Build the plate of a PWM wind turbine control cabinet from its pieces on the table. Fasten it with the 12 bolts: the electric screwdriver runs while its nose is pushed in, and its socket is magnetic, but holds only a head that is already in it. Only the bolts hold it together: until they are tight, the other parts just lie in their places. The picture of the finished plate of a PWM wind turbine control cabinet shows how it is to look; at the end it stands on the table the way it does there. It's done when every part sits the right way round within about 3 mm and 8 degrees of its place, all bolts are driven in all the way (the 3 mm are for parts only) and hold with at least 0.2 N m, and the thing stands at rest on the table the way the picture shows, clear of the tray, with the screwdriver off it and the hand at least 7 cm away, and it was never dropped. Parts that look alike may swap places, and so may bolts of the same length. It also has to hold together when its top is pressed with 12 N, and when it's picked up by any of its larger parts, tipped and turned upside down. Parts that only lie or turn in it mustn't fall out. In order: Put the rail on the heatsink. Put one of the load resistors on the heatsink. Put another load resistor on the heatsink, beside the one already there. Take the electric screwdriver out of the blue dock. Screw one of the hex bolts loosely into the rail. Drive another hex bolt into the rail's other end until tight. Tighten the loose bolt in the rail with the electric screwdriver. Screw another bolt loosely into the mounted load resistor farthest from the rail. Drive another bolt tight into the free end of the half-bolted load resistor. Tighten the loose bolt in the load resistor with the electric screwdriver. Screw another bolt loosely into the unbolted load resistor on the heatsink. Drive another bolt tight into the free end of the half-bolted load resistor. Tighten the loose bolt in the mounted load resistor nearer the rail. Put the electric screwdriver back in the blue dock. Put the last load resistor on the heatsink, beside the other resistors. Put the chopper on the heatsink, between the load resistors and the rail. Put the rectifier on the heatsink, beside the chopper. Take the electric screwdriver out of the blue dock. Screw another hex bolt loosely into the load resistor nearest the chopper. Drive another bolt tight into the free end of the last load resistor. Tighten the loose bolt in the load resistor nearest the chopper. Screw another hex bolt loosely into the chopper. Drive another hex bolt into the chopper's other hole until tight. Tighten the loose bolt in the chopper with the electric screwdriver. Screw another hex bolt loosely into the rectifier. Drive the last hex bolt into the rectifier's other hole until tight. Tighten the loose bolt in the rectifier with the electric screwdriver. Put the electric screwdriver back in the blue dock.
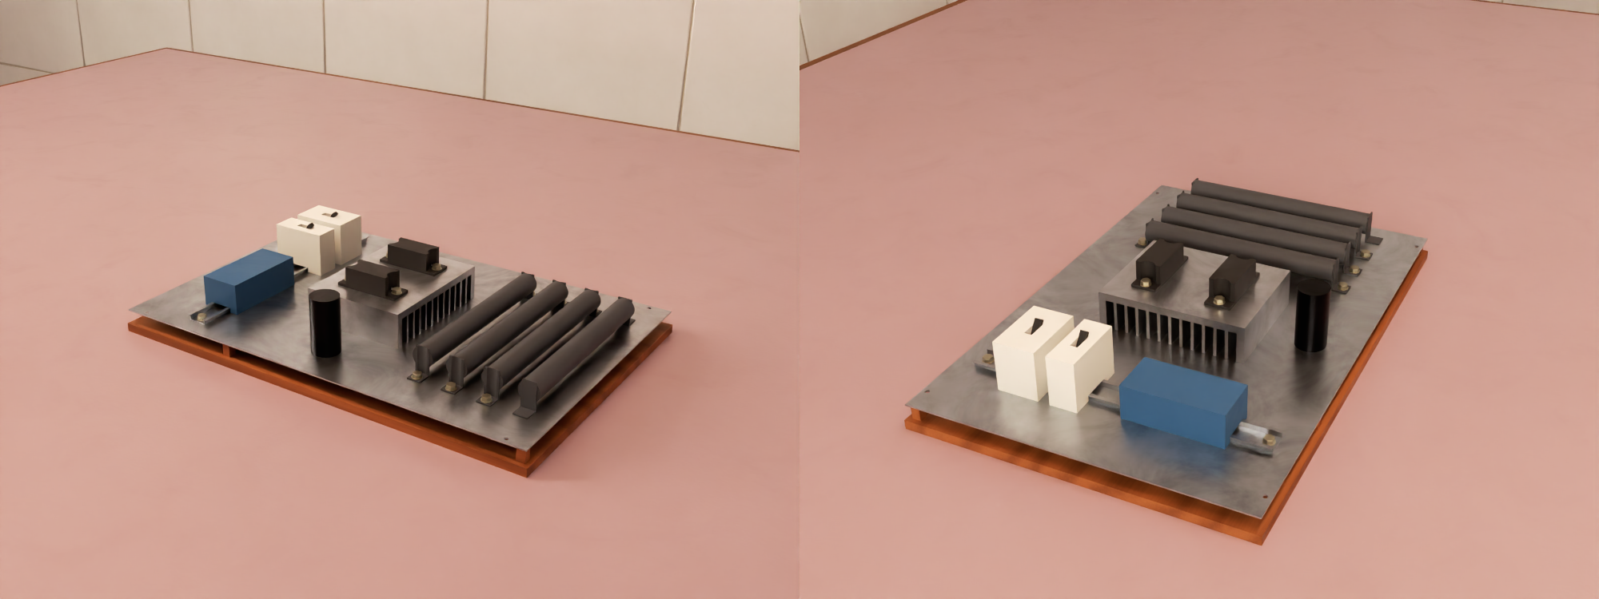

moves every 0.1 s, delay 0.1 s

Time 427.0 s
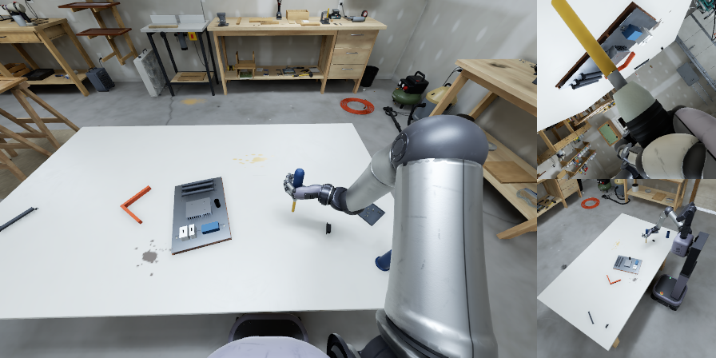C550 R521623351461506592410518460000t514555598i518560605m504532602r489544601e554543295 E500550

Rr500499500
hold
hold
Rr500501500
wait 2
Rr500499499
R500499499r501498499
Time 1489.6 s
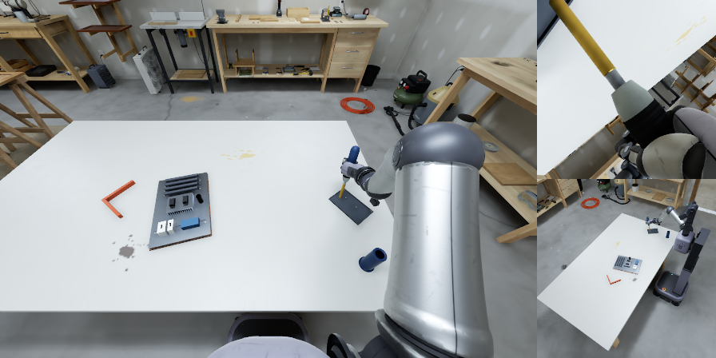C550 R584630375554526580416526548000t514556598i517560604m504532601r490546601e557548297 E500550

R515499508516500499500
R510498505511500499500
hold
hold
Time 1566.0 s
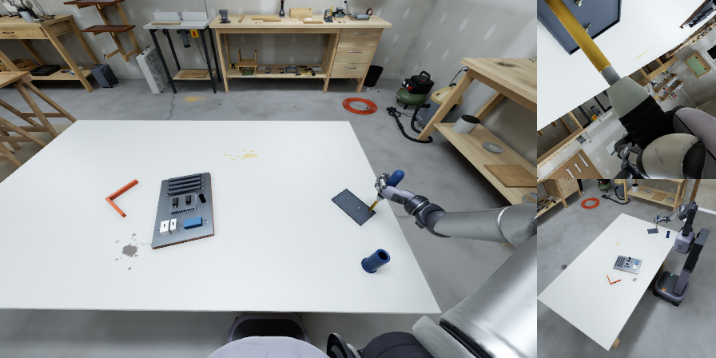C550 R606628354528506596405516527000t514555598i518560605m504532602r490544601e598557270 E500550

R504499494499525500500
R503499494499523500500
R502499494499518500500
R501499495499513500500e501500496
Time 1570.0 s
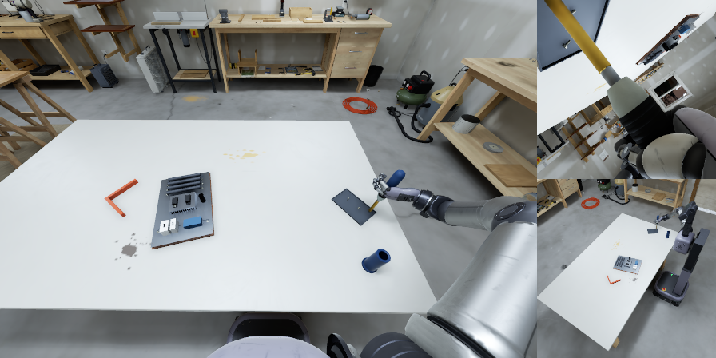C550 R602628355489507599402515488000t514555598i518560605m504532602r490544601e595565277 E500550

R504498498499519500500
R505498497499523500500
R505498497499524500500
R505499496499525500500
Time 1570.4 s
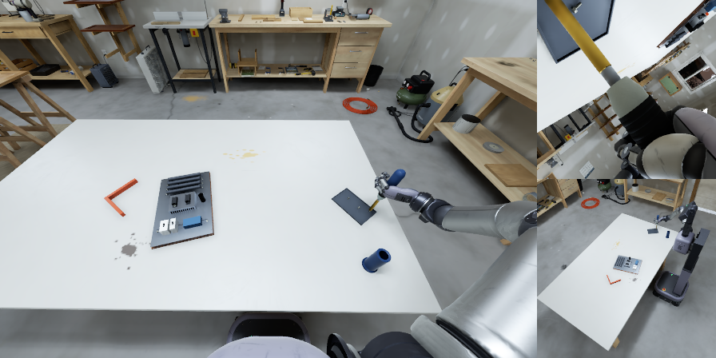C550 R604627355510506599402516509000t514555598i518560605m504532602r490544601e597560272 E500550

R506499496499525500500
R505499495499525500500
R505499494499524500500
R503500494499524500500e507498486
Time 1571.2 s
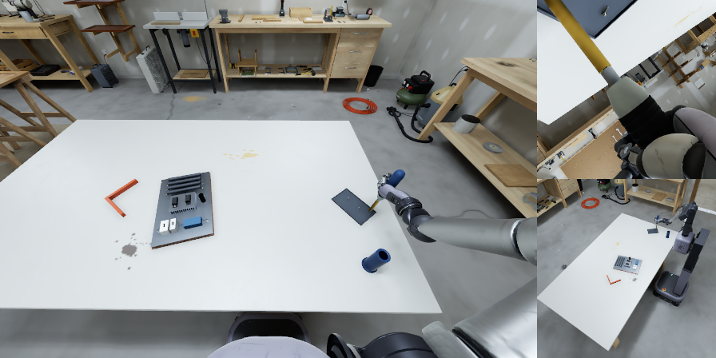C550 R609628352558506581419516556000t514555598i518560605m504532602r490544601e601556263 E500550

R499500498
R499502499
R499503499
hold
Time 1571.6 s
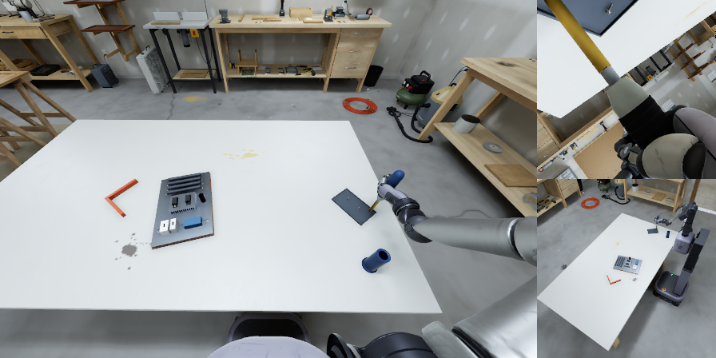C550 R610628351563507578422517561000t514555598i518560605m504532602r490544601e601556264 E500550

R498501500500499501500
R496500502500498501500
R494500505500495500500
R490500510500491500500
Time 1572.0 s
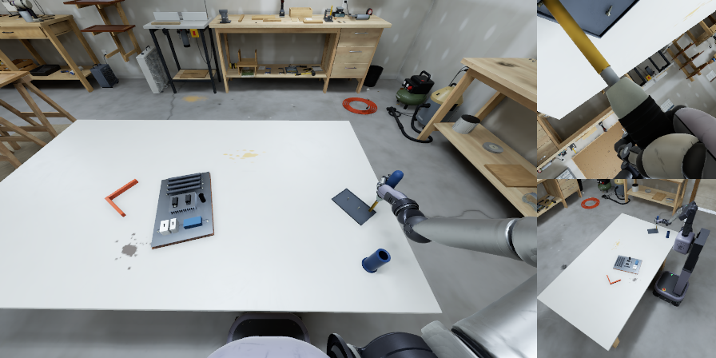C550 R609629352561507579422516560000t514555598i518560605m504532602r490544601e601556264 E500550

R487499515500487500500
R484499518500485500500e499508508
R483499519500484500500
R482500519500483500500
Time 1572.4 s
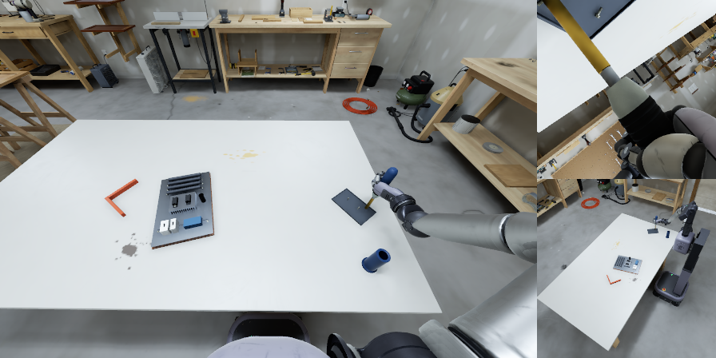C550 R605629357550507586414516549000t514555598i518560605m504532602r490544601e600558266 E500550

R482501519500483500500
R482500519500483500500
R482500519500483501500t501510494r500499499
R481500519500483501500
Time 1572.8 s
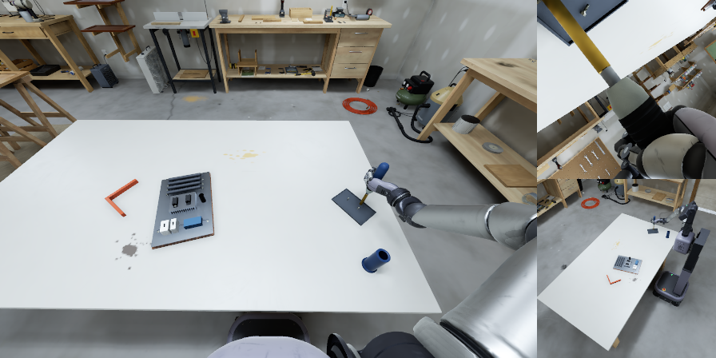C550 R599629363534507594407516532000t514555598i518560605m504532602r490544601e598560271 E500550

R482500519500483500500
R482500519500483500500r500499500
R482500519501483500500r500500501
R481500519501483500500r500499500
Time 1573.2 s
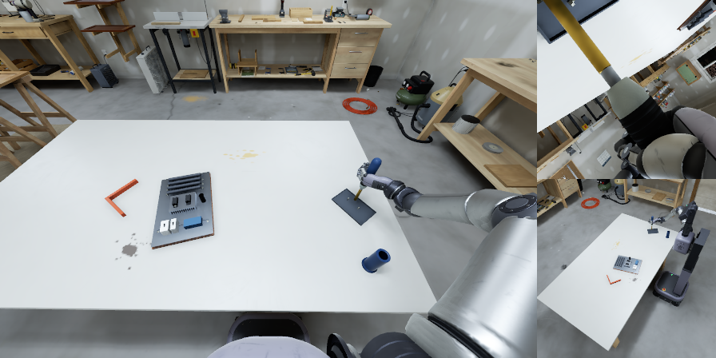C550 R594629370515507599402516514000t514555598i518560605m504532602r490543600e594562278 E500550

R481500519501483500500r500501500
R481500518500483500500r500501500
R483500517500484500500m500498499r500501500
R488500515500488500500r500498499
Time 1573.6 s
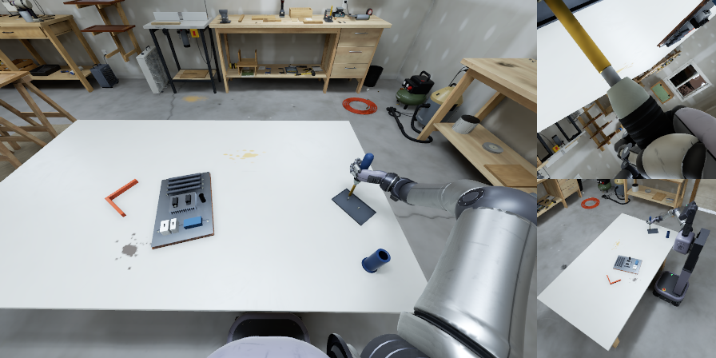C550 R587629376497507600401516495000t514555598i518560605m504532602r490544600e589567286 E500550

R493499513
R498499511
R501499510r500500501
R502499507r500501501
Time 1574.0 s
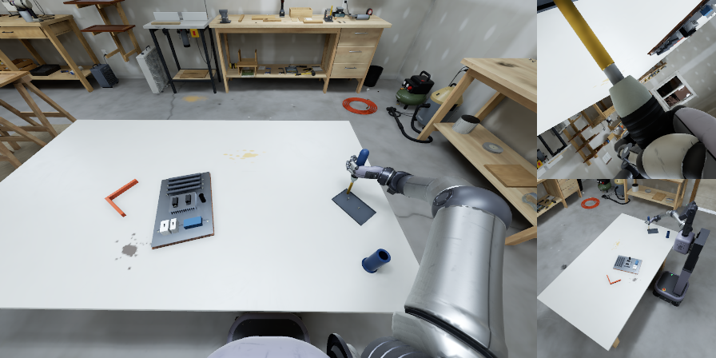C550 R585629380488508599402516487000t514555598i518560605m504532602r490542599e585572290 E500550

R502499505r500502501
R502499502r500503501
R501499501502500500500m500497498r500503501
Rr500501500
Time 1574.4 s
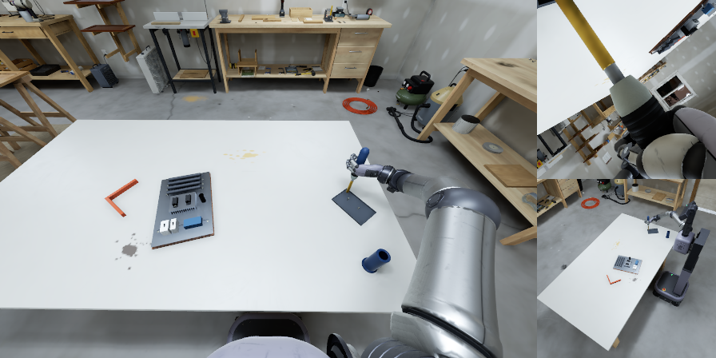C550 R586629382488508599402516487000t514555598i518560605m504532602r490544601e584575291 E500550

Rr500499500
R500499499501500500500r500498499
hold
Rr500501500
Rr500501500
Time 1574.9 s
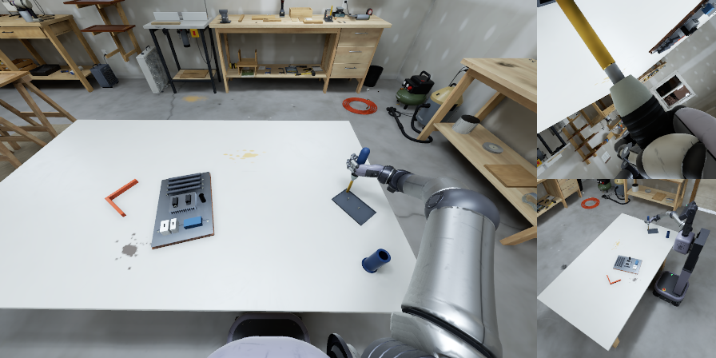C550 R586629382488508599402516487000t514555598i518560605m504532601r490544600e584575291 E500550

R499499500r500500501
R498498500r500499500
R497497500
R496495499m500498499r500502500
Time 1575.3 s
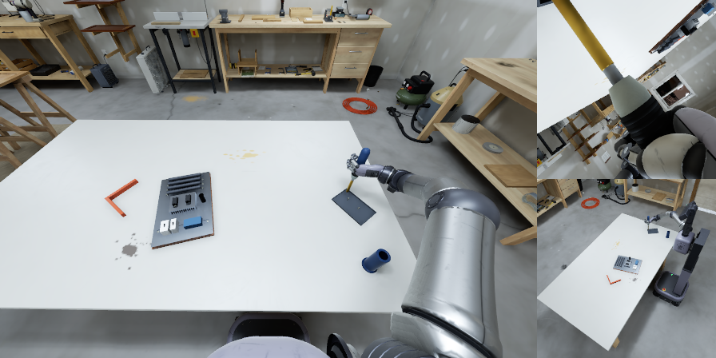C550 R586629381488507599402516487000t514555598i518560605m504532601r490544601e584575291 E500550

R496492498r500502501
R496489497r500501500
R497488496500499499500r500498499
Rr500498499
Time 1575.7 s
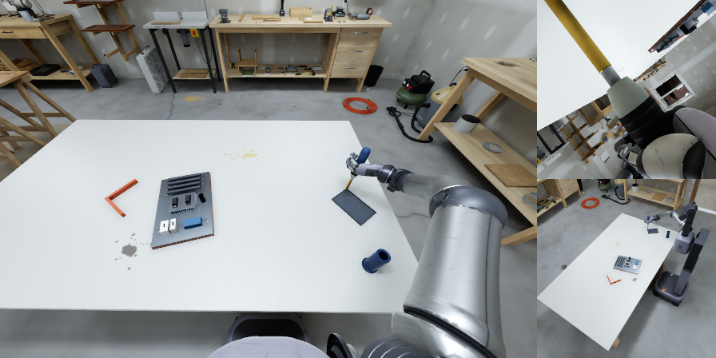C550 R585627381488507599402516487000t514555598i518560605m504532601r490545601e584573290 E500550

R497495496500498498500
R496499494499495496500
R494501491499492494500
R492503488498487490500
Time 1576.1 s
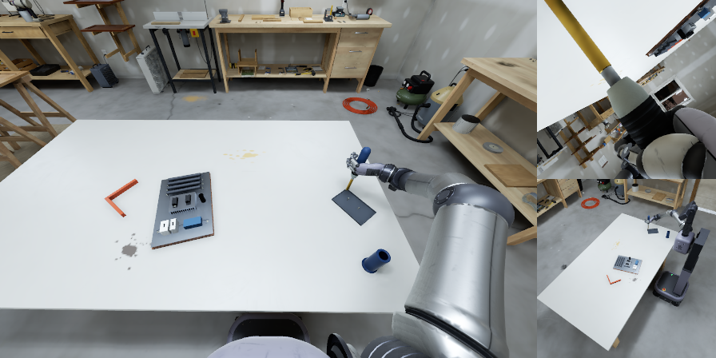C550 R584627380485507599403519484000t514555598i518560605m504532601r490544600e584571290 E500550

R491504485497484487500
R489504483497481485500
R487504481496480485500
R487505481496480484500
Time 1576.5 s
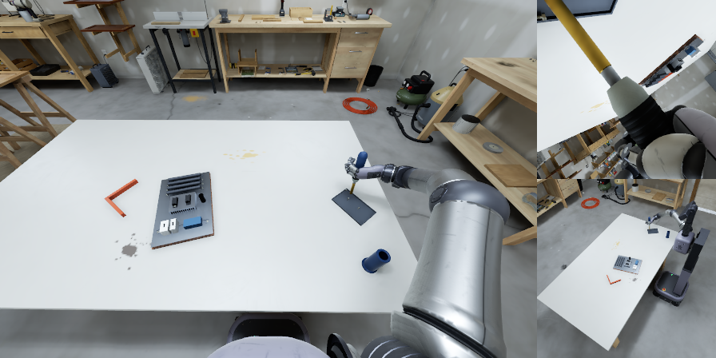C550 R581628375470513594411531467000t514555598i518560605m504532601r490544600e583570291 E500550

R486505482497480484500
R486506483497480484500
R486505483497479484500
R486504482496479484500e489492506
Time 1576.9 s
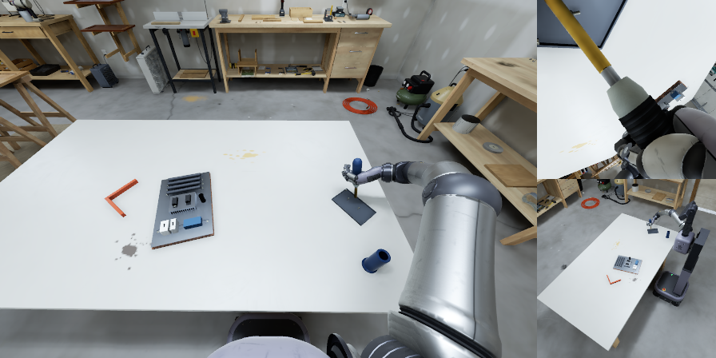C550 R577631370453523585427543448000t514555598i518560605m504532601r490544600e579568293 E500550

R485504482497479484500
R485504481497480484500
R485505481498480484500
R485505482500480484500
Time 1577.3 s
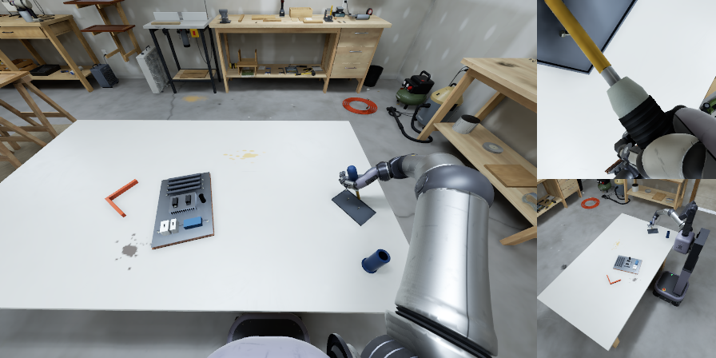C550 R572634364440534572449552432000t514555598i518560605m504532601r490544600e576565295 E500550

R485506482503480484500
R485506482505479485500
R485506481506479485500
R486506481507479485500
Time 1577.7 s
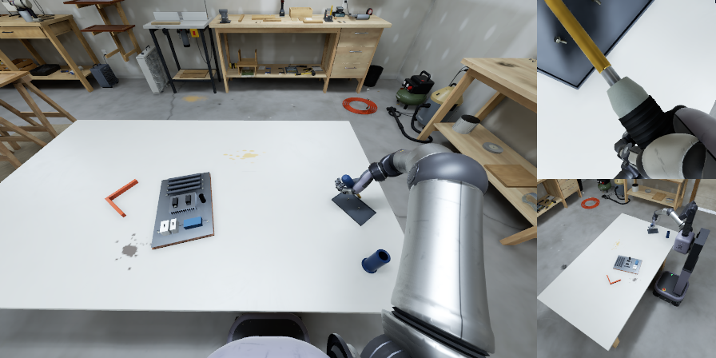C550 R567636358432543559474562425000t514555598i518560605m504532601r490544600e570560297 E500550

R486506482508479486500
R485505482508479486500
R485505482508480486500
R485505482508480485500e472481500
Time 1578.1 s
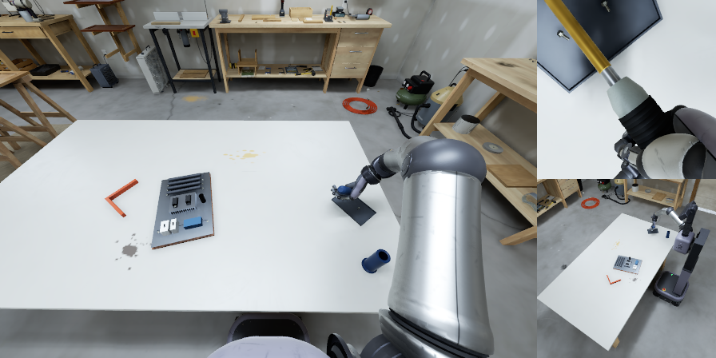C550 R563639352426549547502570429000t514555598i518560605m504532601r490544600e564554297 E500550

R485505483508480486500m500498500
R487507484507481486500
R489510486507482488500m500498499
R493516490506485490500m500497498
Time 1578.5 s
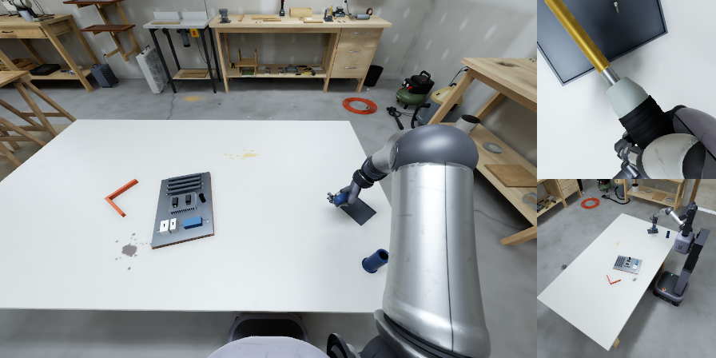C550 R558641347425557535527574438000t514555598i518560605m504533603r490544600e556548297 E500550

R495521494506488493500e486507506
R498526496505490494500
R499526498505492495500
R499523498504493496500
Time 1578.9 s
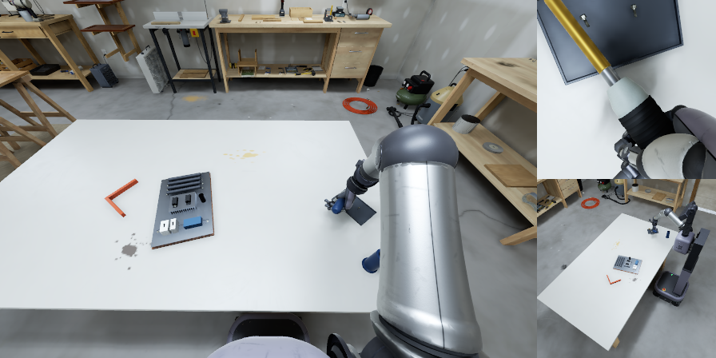C550 R557648345426560529540575448000t514555598i518560605m504532602r490544600e552549298 E500550

R499518499503495497500
R499511499
hold
R499501499
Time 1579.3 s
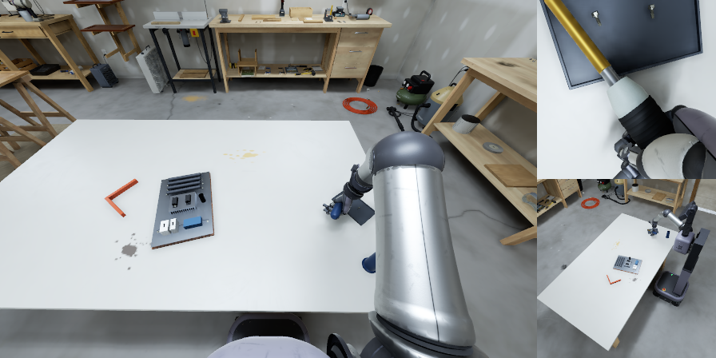C550 R557654345425561526545575452000t514555598i518560605m504532602r490544600e552553300 E500550

hold
R499499499501500499500
hold
hold
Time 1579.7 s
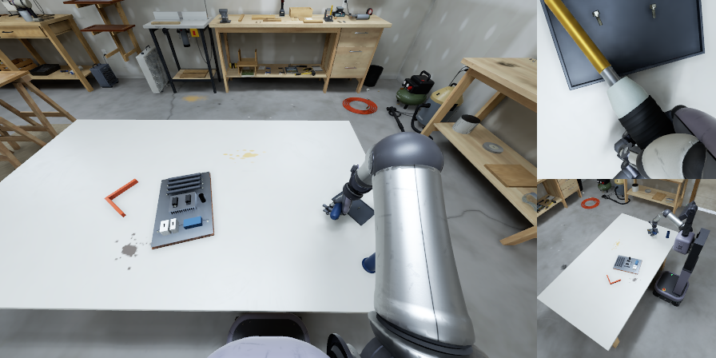C550 R557655345426561527545576453000t514555598i518560605m504532602r490544600e552553300 E500550

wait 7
R500499500
R500500500500500499500
R500502501
R499502501
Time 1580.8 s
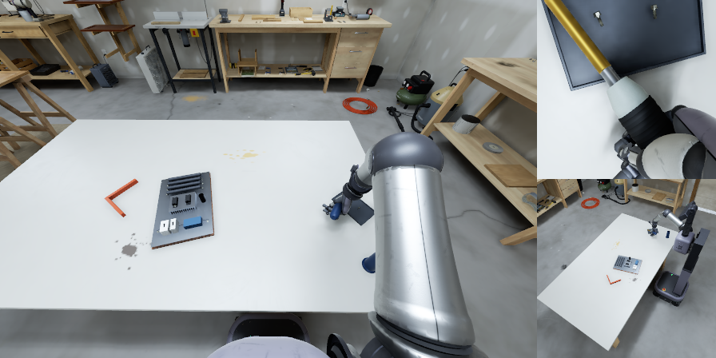C550 R557655345426562527546576453000t514555598i518560605m504532602r490544600e552553300 E500550

R499502502
hold
R499500501
hold
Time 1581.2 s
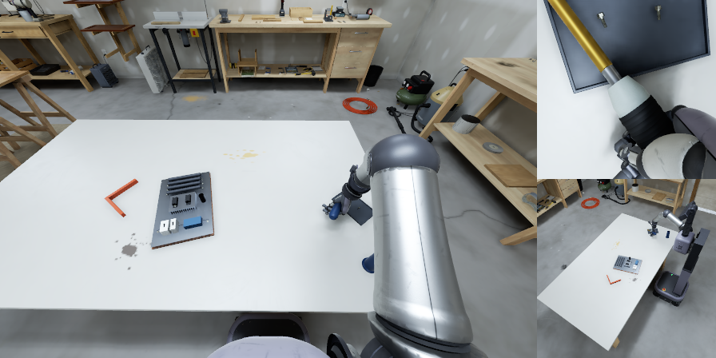C550 R557656346426562527546575453000t514555598i518560605m504532602r490544600e552554301 E500550

Rm500497498
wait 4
R500498500
R502498501
R503498502
hold
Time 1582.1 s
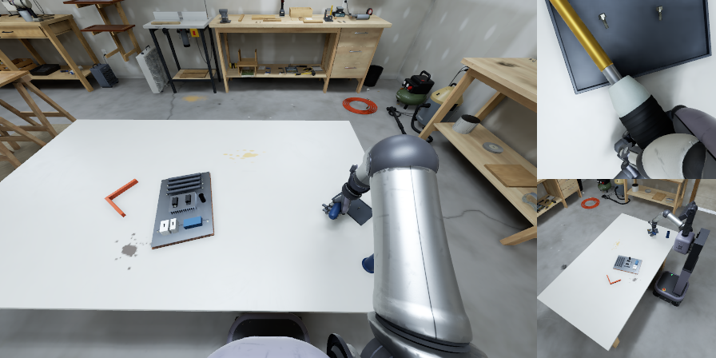C550 R557656346426562527546575453000t514555598i518560605m504532601r490544600e552555301 E500550

hold
hold
hold
Rm500498499
hold
